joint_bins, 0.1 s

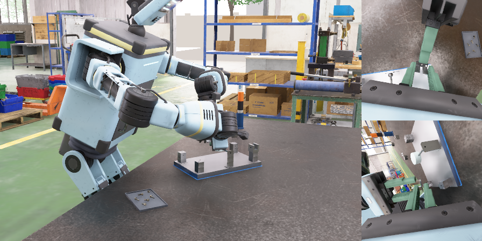R joints 94 47 -91 93 -40 64 -2, 431 -115 150, -37 78 -50, 22 -45 -86, 12. L joints 96 17 -87 112 59 -68 -148, 417 -86 158, 21 -46 -86, -91 -42 1, 30. Torso joints 440. Base. Camera 713 -1531 558, -27 94 -22, 96 27 0

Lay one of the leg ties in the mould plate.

130 130 129 125 130 133 127 28 128 130 128 129 129 128 127 0 128 128 128 128
